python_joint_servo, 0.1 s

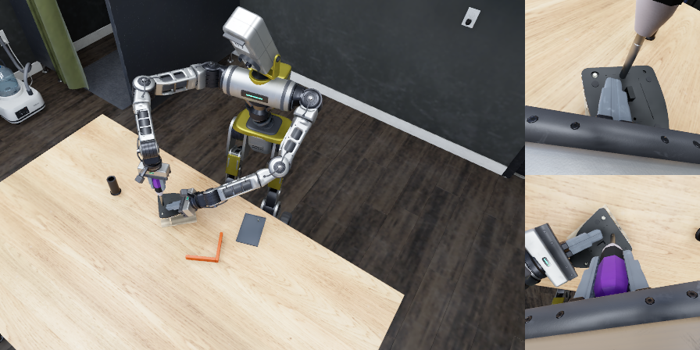R joints 100 40 -108 79 100 -80 27, 528 -239 966, 1 1 -100, 18 -98 -1, 32. L joints 54 -5 -72 46 99 -30 122, 533 -202 850, 23 -84 -49, -97 -26 -1, 0. Torso joints 431. Base. Camera 1326 431 2222, -62 -19 -76, -35 94 5
right.servo_j([1.747, 0.691, -1.892, 1.379, 1.745, -1.388, 0.473])
right.gripper.move(0.032)
left.servo_j([0.943, -0.089, -1.253, 0.809, 1.720, -0.531, 2.132])
left.gripper.move(0.000)
torso.move(0.431)
base.move(0.000, 0.000, 0.000)

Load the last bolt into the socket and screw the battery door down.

right.servo_j([1.759, 0.690, -1.884, 1.373, 1.754, -1.410, 0.468])
right.gripper.move(0.000)
left.servo_j([0.941, -0.091, -1.255, 0.800, 1.719, -0.533, 2.130])
left.gripper.move(0.002)
